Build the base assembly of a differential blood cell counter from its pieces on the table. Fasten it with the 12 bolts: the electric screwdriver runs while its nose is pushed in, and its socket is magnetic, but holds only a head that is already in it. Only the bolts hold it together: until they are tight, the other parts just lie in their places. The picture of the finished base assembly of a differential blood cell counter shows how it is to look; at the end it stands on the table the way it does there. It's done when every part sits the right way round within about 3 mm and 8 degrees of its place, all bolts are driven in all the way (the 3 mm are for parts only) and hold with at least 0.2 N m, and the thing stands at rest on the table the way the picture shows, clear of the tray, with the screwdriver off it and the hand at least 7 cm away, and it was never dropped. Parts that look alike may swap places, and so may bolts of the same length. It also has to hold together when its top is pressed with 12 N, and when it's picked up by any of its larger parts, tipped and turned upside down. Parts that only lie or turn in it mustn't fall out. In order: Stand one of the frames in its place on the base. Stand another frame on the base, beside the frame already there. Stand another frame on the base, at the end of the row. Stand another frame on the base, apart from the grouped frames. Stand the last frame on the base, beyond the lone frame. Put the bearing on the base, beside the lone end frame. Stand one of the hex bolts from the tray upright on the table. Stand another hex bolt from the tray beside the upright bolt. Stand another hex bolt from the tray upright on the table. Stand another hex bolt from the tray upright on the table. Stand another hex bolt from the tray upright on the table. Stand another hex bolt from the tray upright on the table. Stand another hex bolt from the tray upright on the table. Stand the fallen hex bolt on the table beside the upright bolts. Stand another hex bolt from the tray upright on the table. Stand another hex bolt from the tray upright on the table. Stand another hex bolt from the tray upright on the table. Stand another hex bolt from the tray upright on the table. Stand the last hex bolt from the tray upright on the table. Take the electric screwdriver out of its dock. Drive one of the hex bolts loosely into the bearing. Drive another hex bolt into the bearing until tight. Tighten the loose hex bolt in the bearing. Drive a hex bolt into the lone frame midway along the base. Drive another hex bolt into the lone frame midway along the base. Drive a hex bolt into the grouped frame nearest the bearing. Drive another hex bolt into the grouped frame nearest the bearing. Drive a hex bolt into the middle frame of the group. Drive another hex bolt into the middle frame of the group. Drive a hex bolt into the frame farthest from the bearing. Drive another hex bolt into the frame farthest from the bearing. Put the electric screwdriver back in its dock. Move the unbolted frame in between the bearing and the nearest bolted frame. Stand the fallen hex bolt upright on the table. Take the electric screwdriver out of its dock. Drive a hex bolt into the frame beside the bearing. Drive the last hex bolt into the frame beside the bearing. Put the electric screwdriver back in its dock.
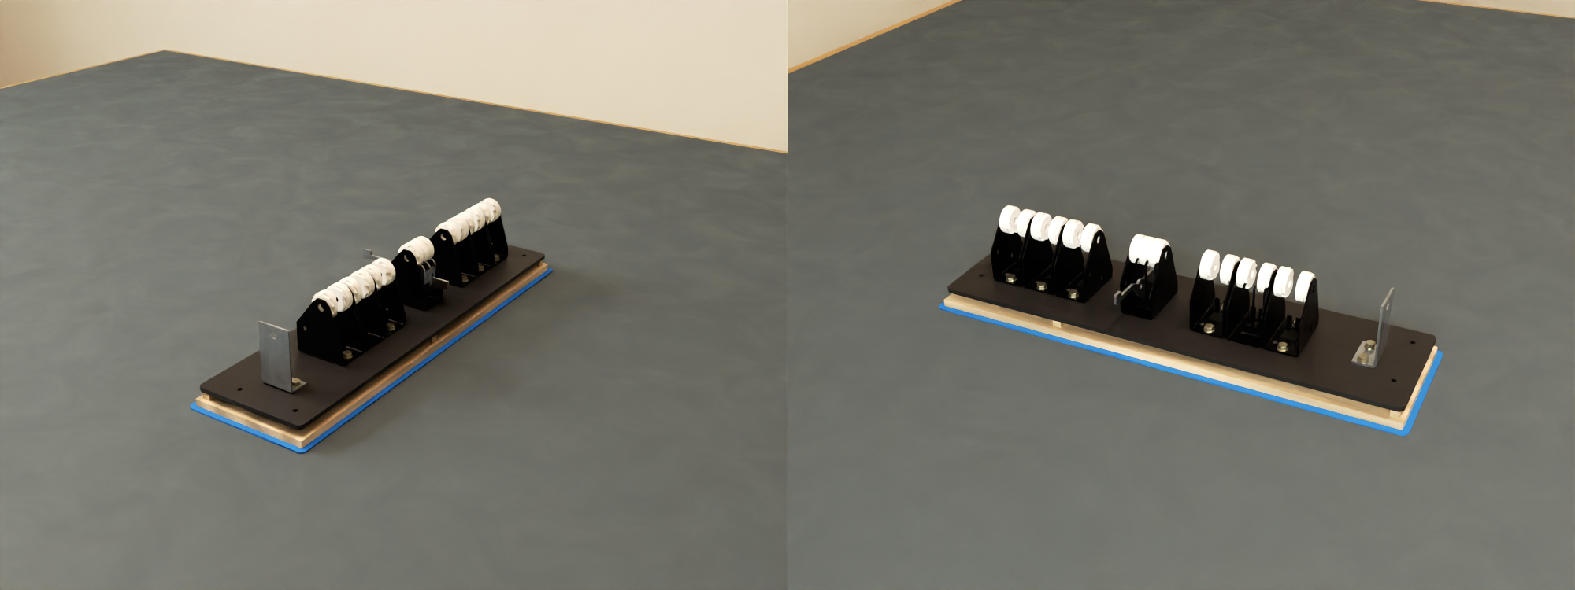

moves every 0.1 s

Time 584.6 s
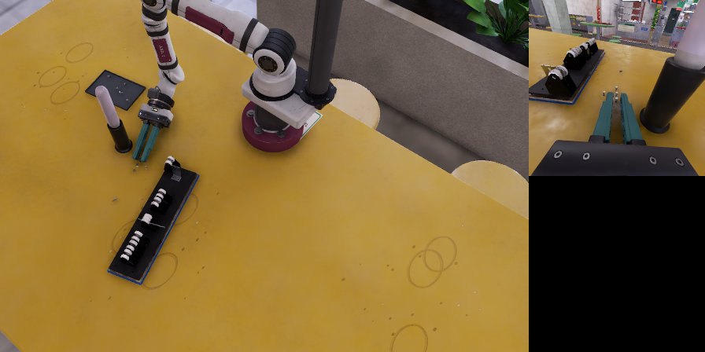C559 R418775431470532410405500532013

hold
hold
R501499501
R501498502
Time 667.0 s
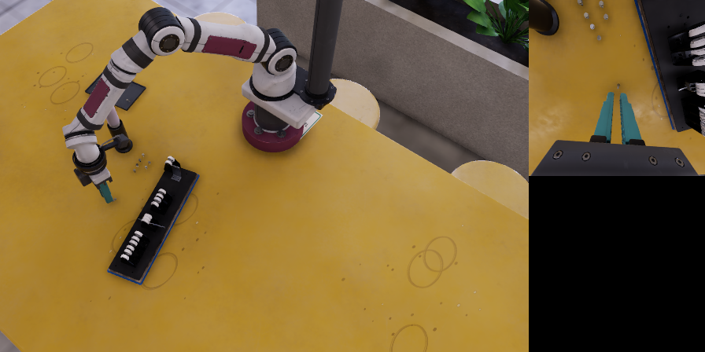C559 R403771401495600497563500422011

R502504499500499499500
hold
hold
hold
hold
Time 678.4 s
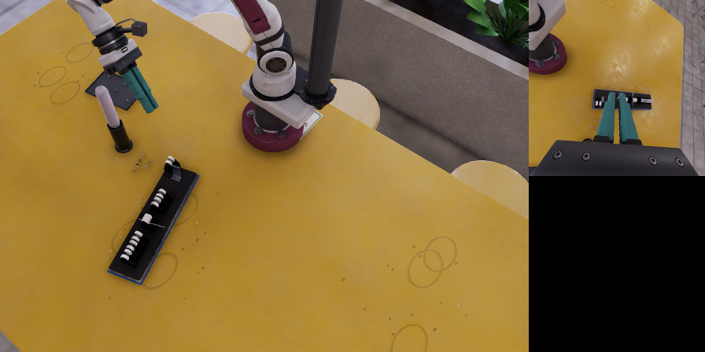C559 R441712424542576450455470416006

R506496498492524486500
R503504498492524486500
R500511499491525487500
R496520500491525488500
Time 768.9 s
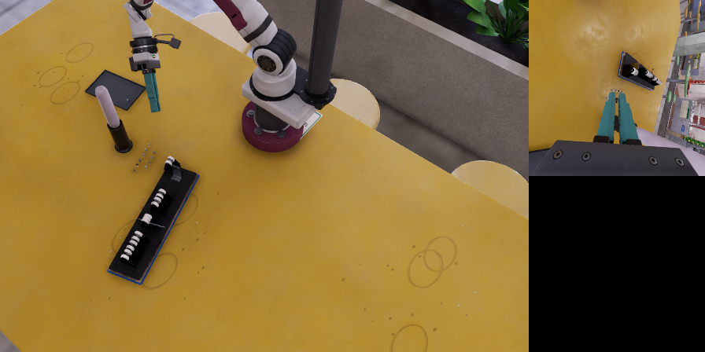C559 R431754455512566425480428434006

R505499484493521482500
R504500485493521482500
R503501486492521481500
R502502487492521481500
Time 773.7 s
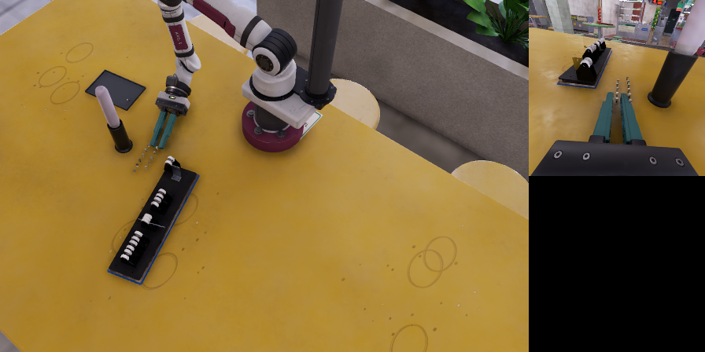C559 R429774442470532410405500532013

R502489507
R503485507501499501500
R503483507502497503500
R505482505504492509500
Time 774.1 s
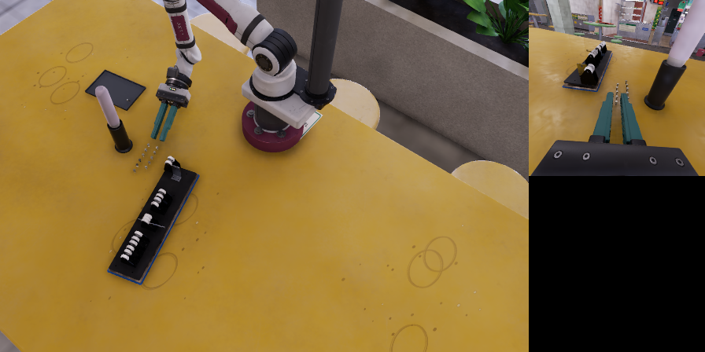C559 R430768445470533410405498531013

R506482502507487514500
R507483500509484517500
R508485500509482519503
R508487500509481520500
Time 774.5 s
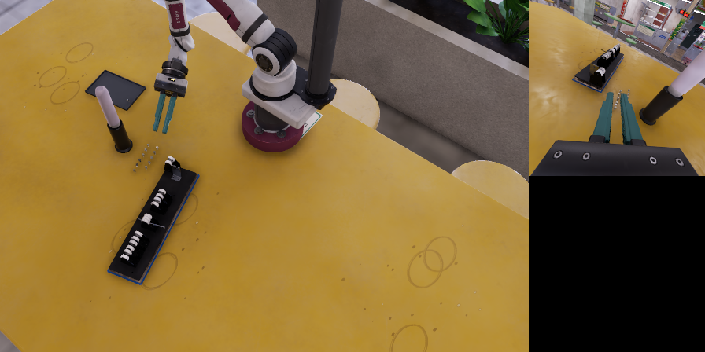C559 R433761445481538409404473509013

R508488501508480520500
R507489502508480520496
R507490503507480520500
R507491503507480520500
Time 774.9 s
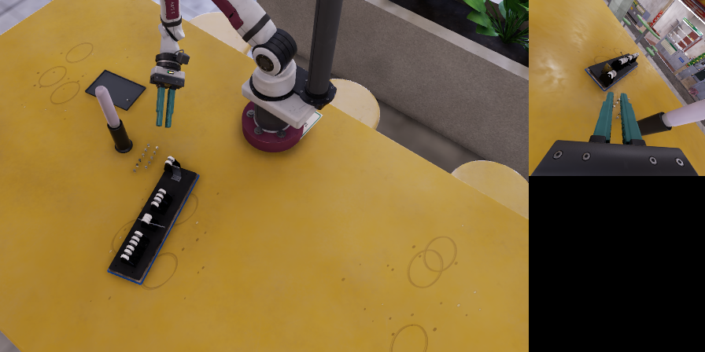C559 R436757446494545411417448479012

R506492504507480520500
R505493505506480520500
R504493506506479519500
R503494507506479519500
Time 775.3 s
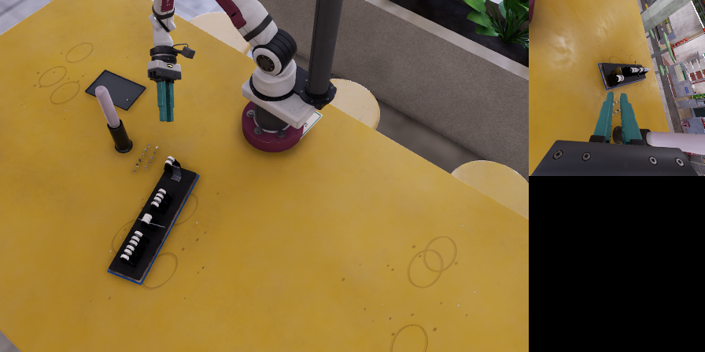C559 R439754448505554416445431453012

R502496508506479519500
R501498509505479518500
R499498510505478518500
R499499510504478518500
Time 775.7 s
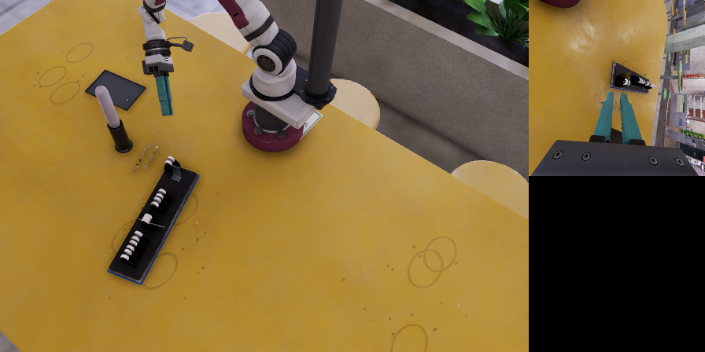C559 R439752452514562423482425436012

R499501510504477518500
R498501511504477518500
R497501511504477517500
R496502512504477517500
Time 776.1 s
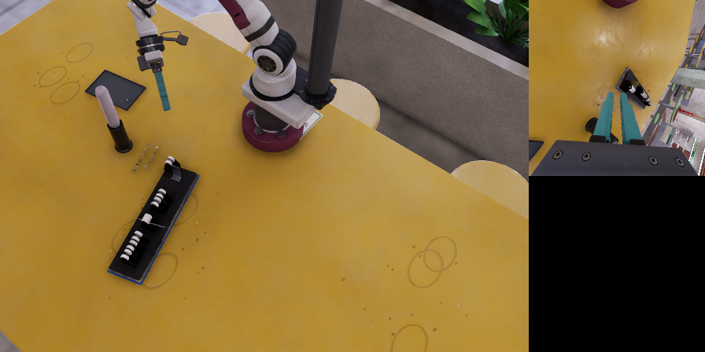C559 R438752456520571432522429433012

R495504512504477517500
R493504513504477516500
R492505513503476515500
R490506514503476515500
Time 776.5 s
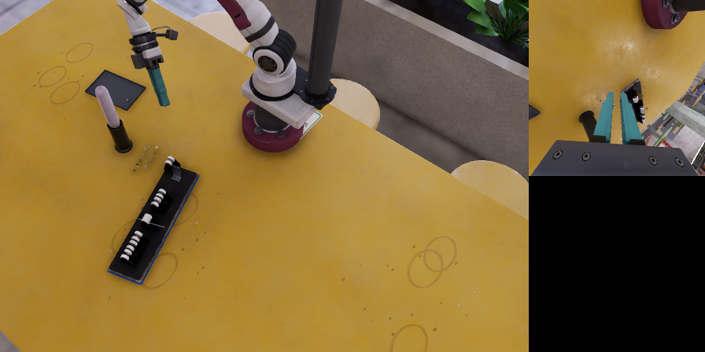C559 R436754461524579443559442444012

R490507514503476515500
R489507513504475515500
R488508513504475515500
R488508513504475514500
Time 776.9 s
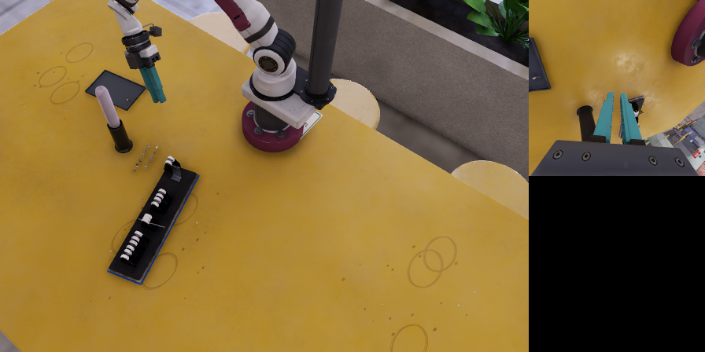C559 R431757467524586456585459467012

R488509512503475513500
R486509512504474513500
R484510512504474513500
R483510512504474512500
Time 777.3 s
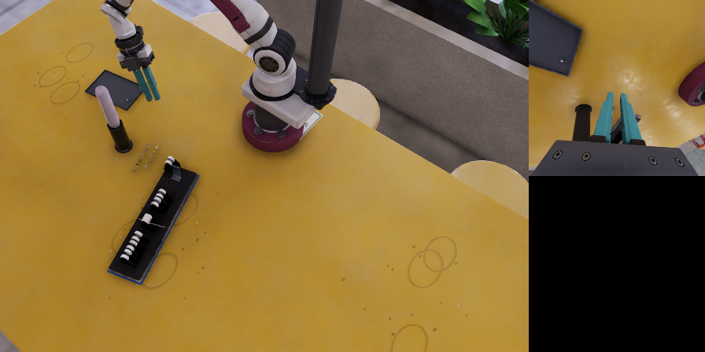C559 R426761472522592468597477500012

R483510512504474512500
R483511512504474512500
R481512510505474511500
R479512510505473510500
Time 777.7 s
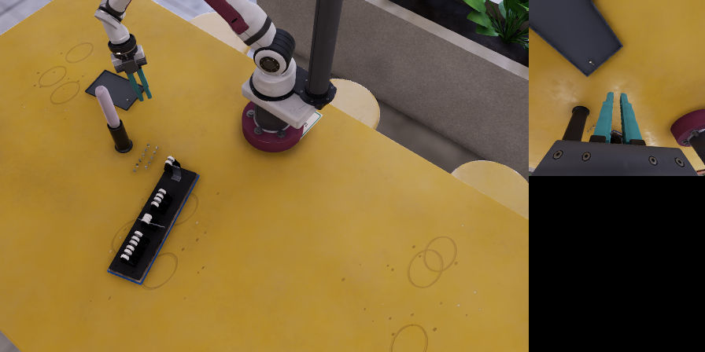C559 R419766476517597481593491536012

R479511510505473510500
R479510509505474510500
R480509508506476509500
R484507506505482507500
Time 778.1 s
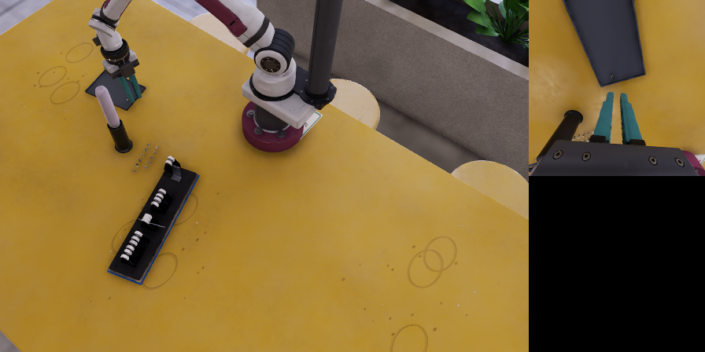C559 R410770480509599492574498567012

R489504504503488505500
R494502502501494503500
hold
R500500500500500500500
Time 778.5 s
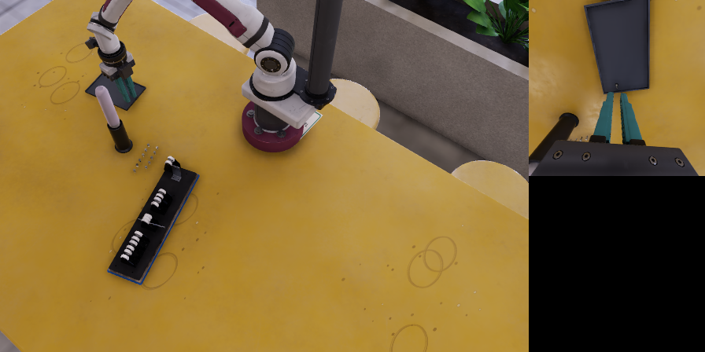C559 R407771481505600495566500575012

hold
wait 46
R497502502
R493506505
R491509506
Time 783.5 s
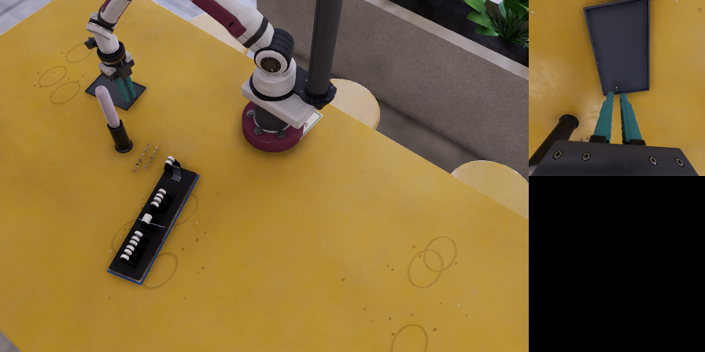C559 R406772482506600495566500575012

R492510505
R494509503
R497508501500500501495
R499506500
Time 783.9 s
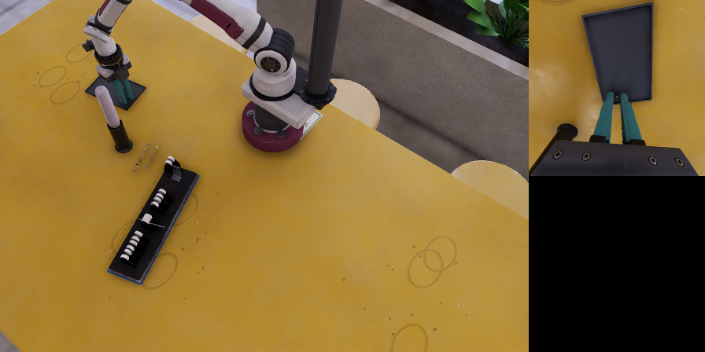C559 R403776483506600495566500575007

R501503500500500500497
R501502500
hold
R500499500500501500505
R500496501500502500500
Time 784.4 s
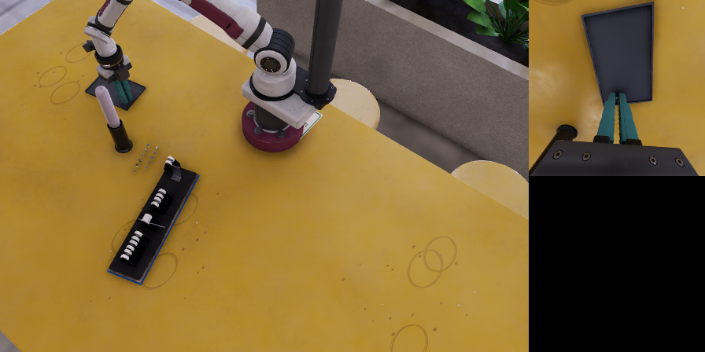C559 R403776483505600495566500575006

R499494502500507500500
R498493503500513500500
R497495504500520500500
R497498505500524500500
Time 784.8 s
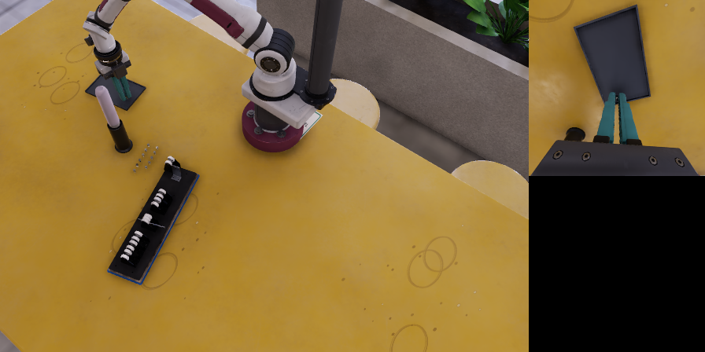C559 R403774485504600494578500562006

R498500506500526500500
R498500506501527500500
R497500505501527500500
R497500505500526500500
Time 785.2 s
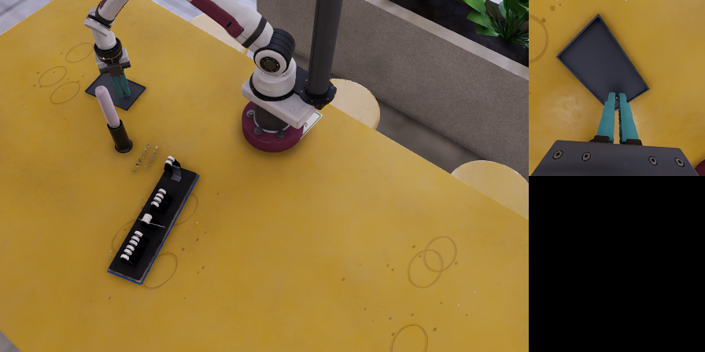C559 R402774487502600494596499529006

R497501505500524500500
R498502504500521500500
R498504503500514500500
R499505501500507500500
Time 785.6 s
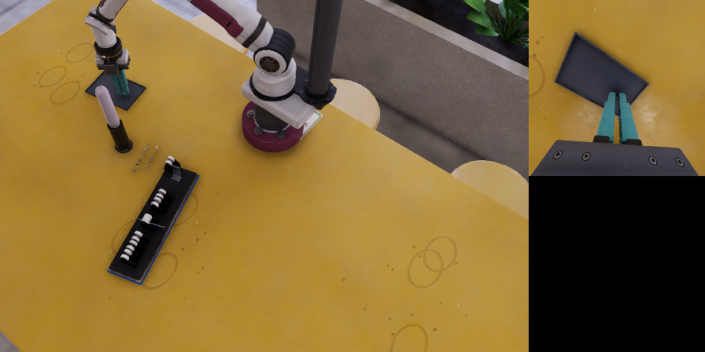C559 R401775488501600493600499500006

R500505500500503500500
R500504499500501500514
R500503500500500500505
hold
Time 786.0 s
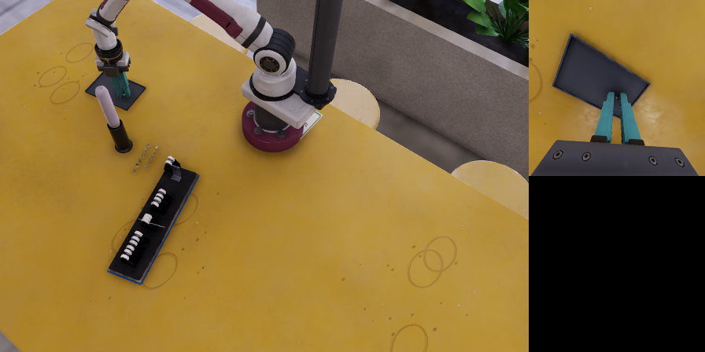C559 R401776488501600493600499497017

hold
hold
hold
hold
R500497500
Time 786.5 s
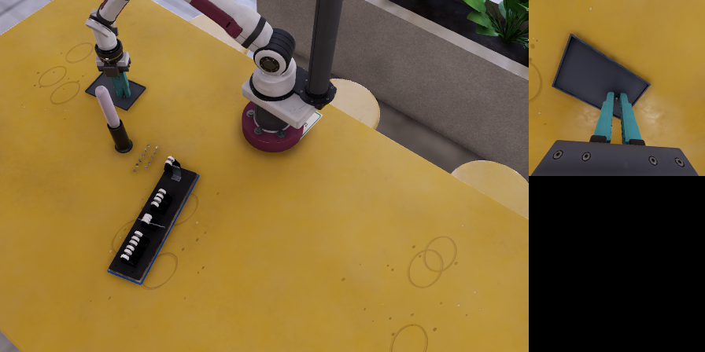C559 R401777488501600493600499497011

R500493499
R500490498500499500500
R500489497500496500500
R501490493500491500500
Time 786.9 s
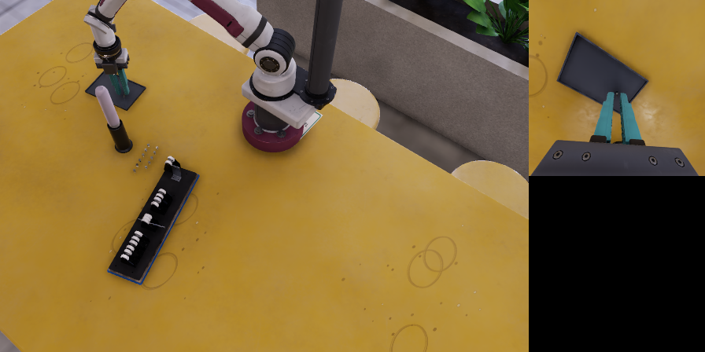C559 R401772487500600494600500501011

R502493488500485500500
R502497490500487500500
R501499495
R500500499
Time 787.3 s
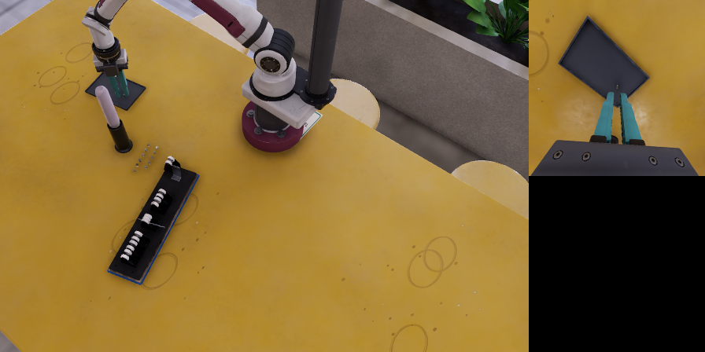C559 R401771484501600494599500515011

hold
hold
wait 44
R500502500501500500489
R500507501504500500500
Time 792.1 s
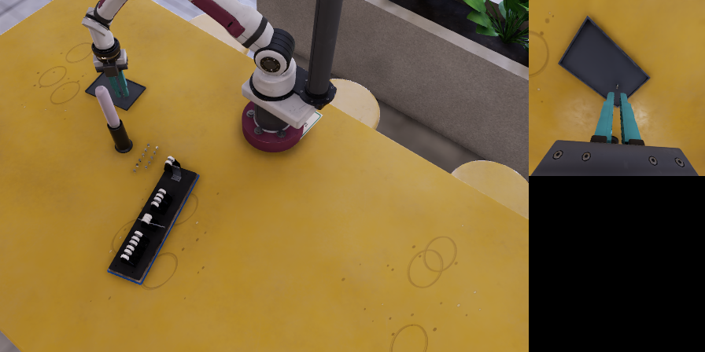C559 R401772484501600495599499515003

R500510501505500500500
R500508502
R499505503501500501500
R499503505
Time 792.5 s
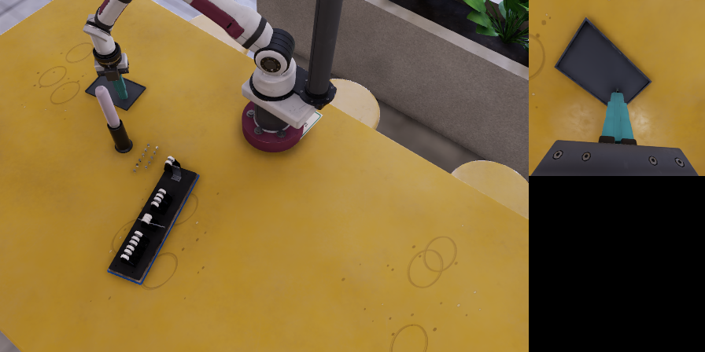C559 R401775485501600499599499515000

R500500505
R499497505
R499493503500501500514
R500490499498502500511
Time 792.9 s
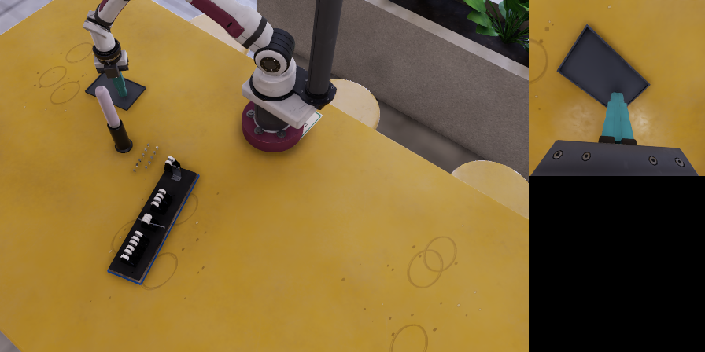C559 R401773487501600498599500514002

R501490495497504499500
R501494493496504499500
R501498493497504499500
R500500496498502500500
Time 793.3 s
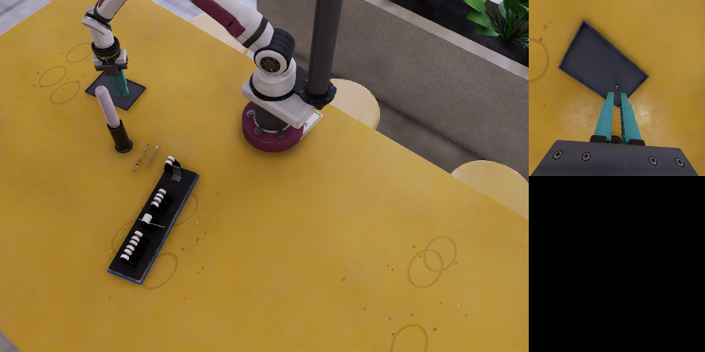C559 R401771484501600494600499508011

R500500499
hold
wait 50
R500501501
R499503504500501500500
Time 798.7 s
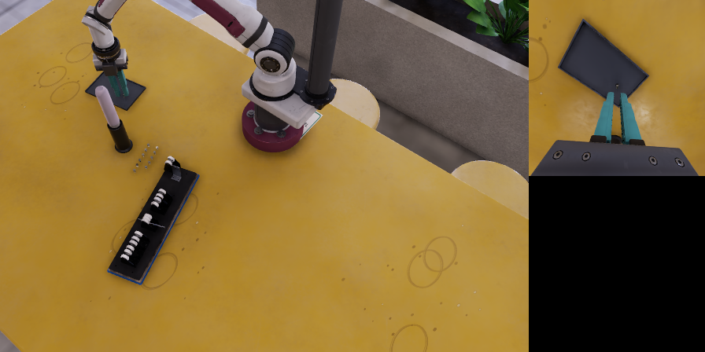C559 R401771484501600493600499509011

R499506509500502500500
R499509511500503500500
R499511511500503500500
R500510508500503500500
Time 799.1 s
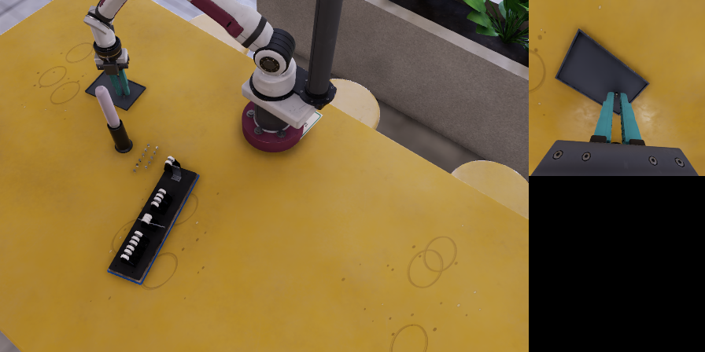C559 R401774488501600493600499505011

R500508504
R499505501
R499503500
hold
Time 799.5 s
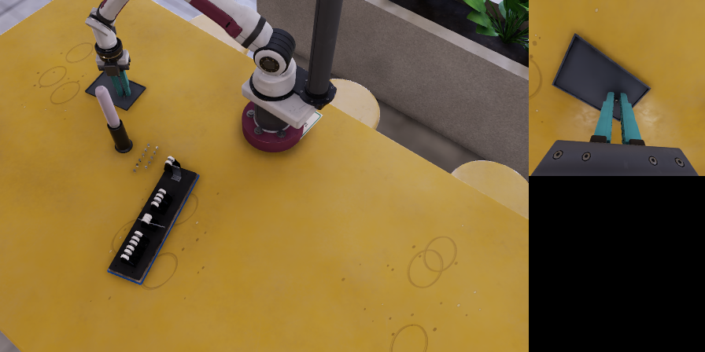C559 R400777489501600493600499504011

R500501500501500500489
hold
R500501500500500500500
hold
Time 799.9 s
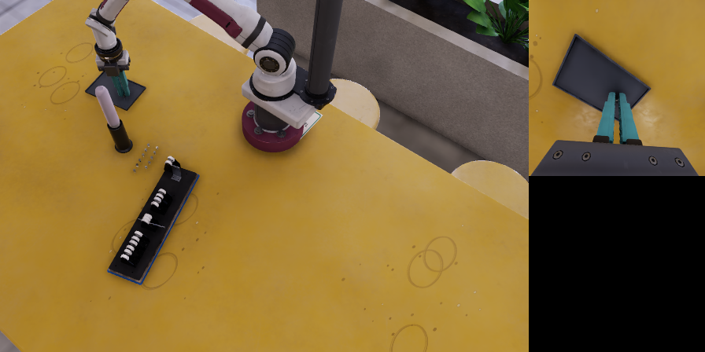C559 R400777489501600494600499504006

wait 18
R500500499
R501495499500501500500
R503488498499504499500
R509484495496510496500
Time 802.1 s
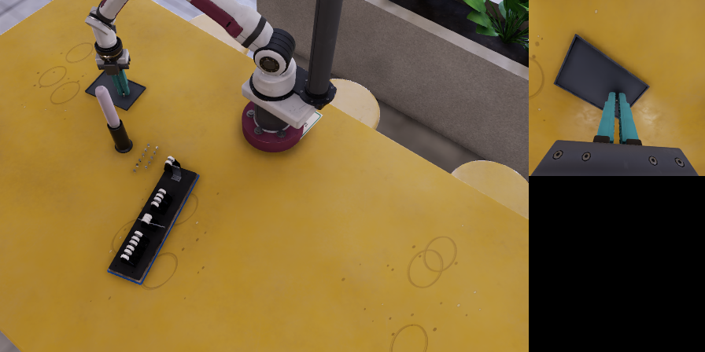C559 R401774489501600493600499501006

R517484491494517493500
R522485487492523491500
R524487485491526490500
R524488483491526488500
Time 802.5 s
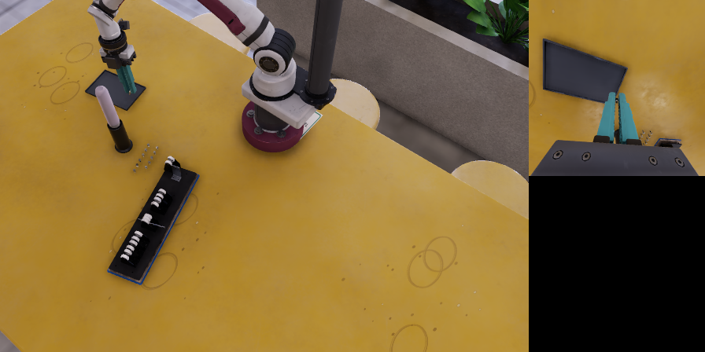C559 R409768484508598482595488473006

R523488482491526488500
R522488482491527487500
R520487483491527487500
R519487482492526486500
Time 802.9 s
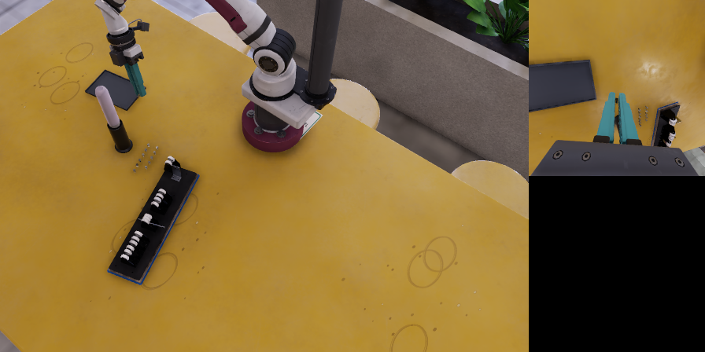C559 R417763477514593467576468443006

R519487481492526486500
R517488481492526485500
R515490482492526485500
R512491482492526484500
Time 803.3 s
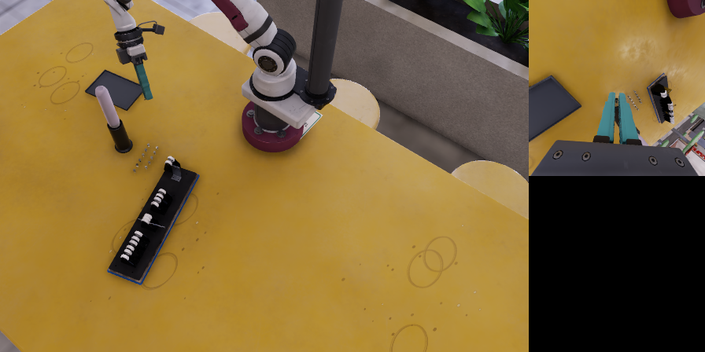C559 R424758470517586452543450425006

R512491482492525484500
R511492482492525484500
R510494482492524484500
R508495483492524483500
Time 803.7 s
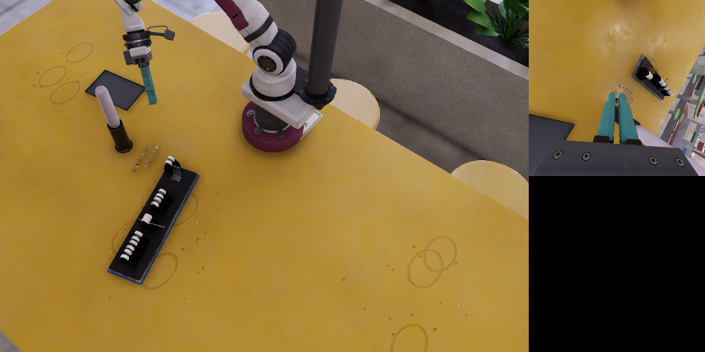C559 R428755462515576437502436423006

R507496483492524483500
R505497484492523483500
R504498485492523482500
R502500486492522482500
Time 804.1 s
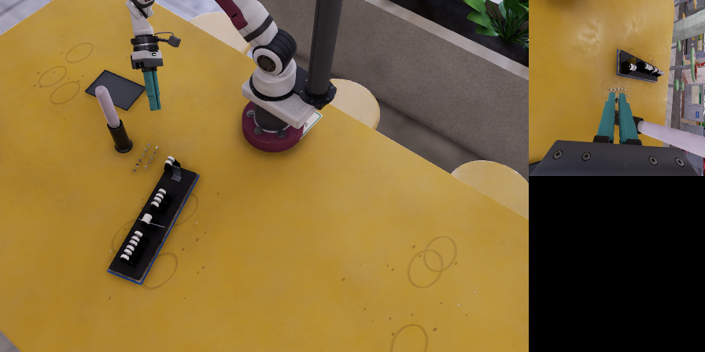C559 R431754456510566425461433436006

R501502487492522482500
R499504488491522482500
R498505489491522481500
R497506490491522481500
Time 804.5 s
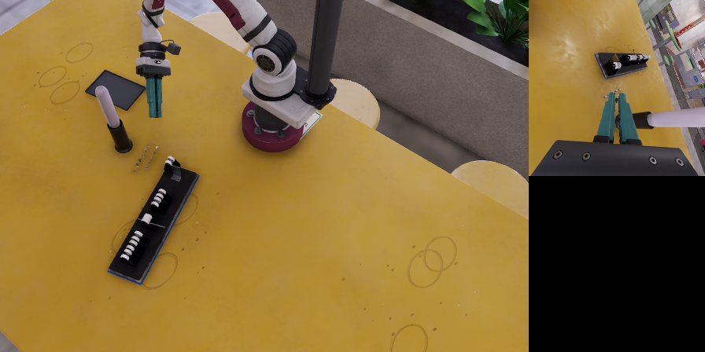C559 R430755451501554416428442461006

R497507492491521481500
R496510494490521481500
R494512495490521481500
R493514496490520481500
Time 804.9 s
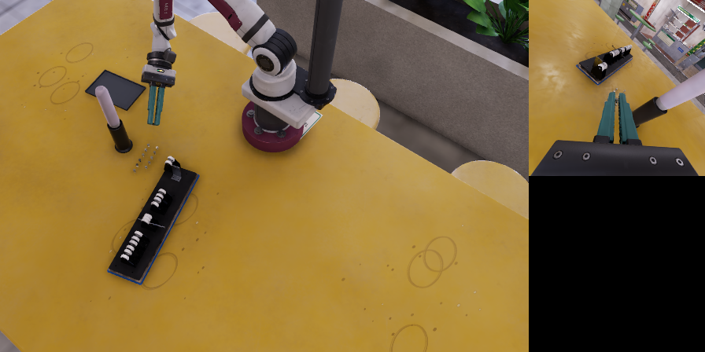C559 R428759448489543411408462493006

R492515497490520481500
R492517498489520481500
R492518499489518482500
R494521500492514486500
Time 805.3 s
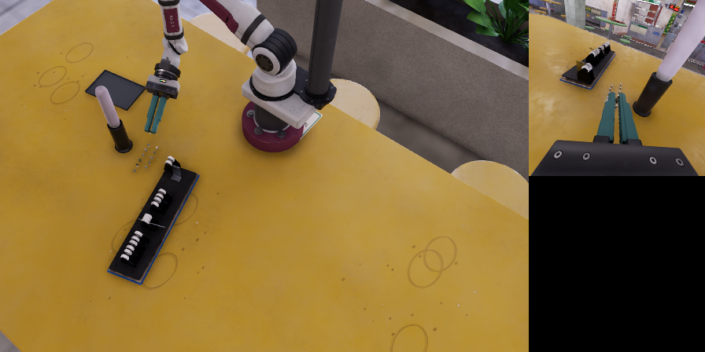C559 R425766447475534409403490523006

R496522501495510490500
R497519501498506495500
R498513501
R500508501
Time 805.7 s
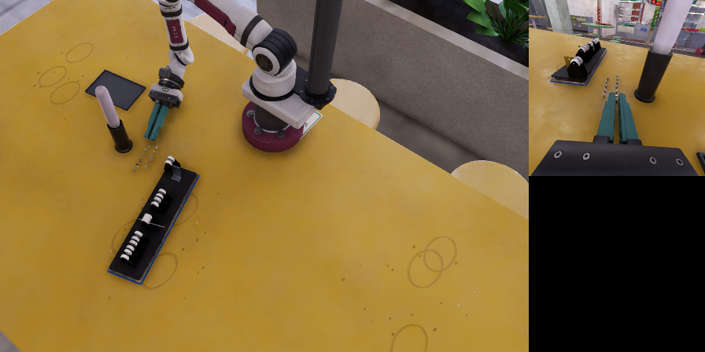C559 R424773447469531410405500532006

R501504500
hold
hold
R500500500
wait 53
R500500500500500500514
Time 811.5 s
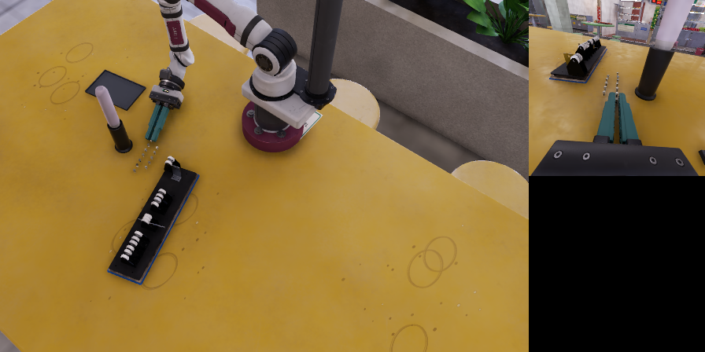C559 R424774447469532410405500532006

R500500500500500500507
hold
hold
hold
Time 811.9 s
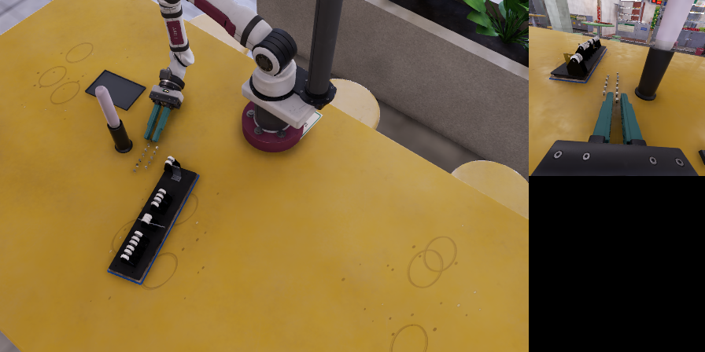C559 R424775447469532410405500532013

R500499501
R500497503
R501494506
R503490508
